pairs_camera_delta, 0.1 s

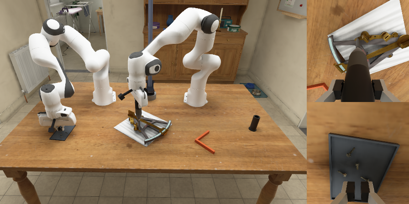R -563 162 1202, -1 84 53, -100 1 -4, 8. L -85 9 1113, 0 85 52, -42 -48 77, 37. Camera 822, 1 -85 -53

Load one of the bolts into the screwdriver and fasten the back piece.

R: grip=+1 | L: position x=+0 y=+0 z=+0 rotation rx=-0.1 ry=+0.0 rz=-0.1 grip=-10
